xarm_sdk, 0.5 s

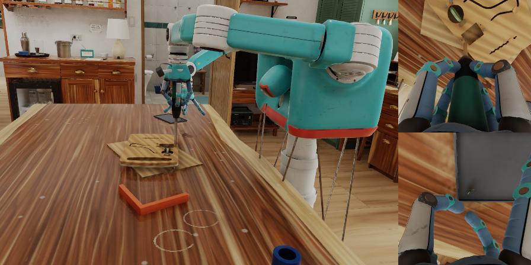R 359 -500 793, 0 0 -100, -20 -98 0, 7, tips 0 -10 111, 93 0 111, 0 10 111, -92 0 112. L 422 -71 943, 1 0 -100, 100 7 1, 24, tips 0 19 122, 17 0 122, 0 -19 123, -22 0 123. Base. Camera 477 953 1166, -12 -95 -30, -99 12 5
right.set_servo_cartesian([359.1, -499.8, 793.2, 180.0, 0.1, -11.8])
right.set_gripper_position(50)
right.move_thumb(0.0, -10.4, 111.5)
right.move_index(93.2, 0.0, 111.2)
right.move_middle(0.0, 10.4, 111.0)
right.move_ring(-92.2, 0.0, 112.0)
left.set_servo_cartesian([422.1, -71.1, 942.8, 179.7, 0.0, 94.2])
left.set_gripper_position(163)
left.move_thumb(0.0, 18.6, 122.3)
left.move_index(16.7, 0.0, 122.3)
left.move_middle(0.0, -19.0, 123.0)
left.move_ring(-21.5, 0.0, 122.9)
base.move(0.0, 0.0, 0.0)

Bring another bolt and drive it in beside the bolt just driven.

right.set_servo_cartesian([359.3, -500.0, 793.5, 179.9, 0.1, -11.8])
right.set_gripper_position(49)
right.move_thumb(0.0, -10.5, 111.4)
right.move_index(96.6, 0.0, 108.0)
right.move_middle(0.0, 10.5, 111.0)
right.move_ring(-96.2, 0.0, 108.0)
left.set_servo_cartesian([422.6, -72.0, 947.6, 179.5, -0.4, 94.8])
left.set_gripper_position(62)
left.move_thumb(-2.0, -9.4, 103.3)
left.move_index(-15.3, 1.0, 98.3)
left.move_middle(-9.0, 19.0, 94.5)
left.move_ring(17.5, 1.0, 93.9)
base.move(0.2, 0.0, 0.0)
